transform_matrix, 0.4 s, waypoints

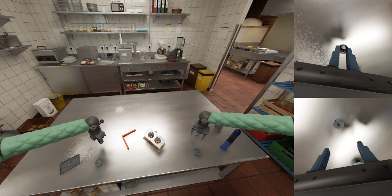R 567 -476 821, 0 0 -100, -64 -77 0, 72. L 616 289 821, 1 0 -100, -51 -86 -1, 17. Camera 148 -12 1531, 81 -10 -58, -13 -99 0
right matrix: 0.765 -0.644 -0.002 0.567 -0.644 -0.765 0.004 -0.476 -0.004 -0.001 -1.000 0.821; gripper: 0.072
left matrix: 0.860 -0.510 0.005 0.616 -0.510 -0.860 0.003 0.289 0.003 -0.005 -1.000 0.821; gripper: 0.017

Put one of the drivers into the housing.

right matrix: 0.765 -0.644 -0.002 0.568 -0.644 -0.765 0.004 -0.476 -0.004 -0.002 -1.000 0.820
left matrix: 0.669 -0.744 0.000 0.620 -0.744 -0.669 -0.001 0.154 0.001 0.000 -1.000 0.902; gripper: 0.000
